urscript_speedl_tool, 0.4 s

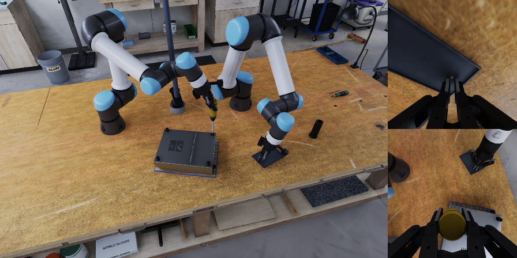R 84 723 933, 47 88 3, 5 1 -100, 36. L 337 970 806, -19 98 9, -40 1 -92, 8. Camera 999, -1 69 73, 100 2 0

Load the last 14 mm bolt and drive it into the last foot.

speedl(in_tool([-0.005, -0.001, 0.006, 0.00, 0.00, 0.00]), a=5) # right
rq_move(177) # right
speedl(in_tool([0.000, 0.000, 0.000, 0.00, 0.00, 0.00]), a=5) # left
rq_move(228) # left
